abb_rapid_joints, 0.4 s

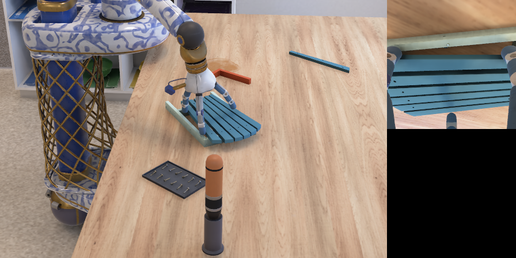R joints 81 73 45 56 -36 62 -131, 392 -525 47, 18 8 -98, 8 99 9, 142, tips 0 -82 146, 71 41 147, -71 41 147. Torso joints 525. Base. Camera 483 -2168 903, -7 87 -48, 100 8 0
MoveAbsJ [81.3,72.9,45.1,56.4,-36.3,62.2,-130.9], vmax, fine, tool0;
g_MoveTo 142.1;
Set_thumb [0.0,-81.9,146.3];
Set_index [71.5,40.6,146.9];
Set_middle [-71.5,41.4,146.9];
Set_torso [525.1];
Set_base [0.0,0.0,0.0];

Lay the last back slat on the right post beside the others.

MoveAbsJ [80.9,72.8,45.1,56.6,-36.3,61.9,-130.5], vmax, fine, tool0;
Set_index [71.2,40.7,147.0];
Set_middle [-71.3,41.4,147.0];
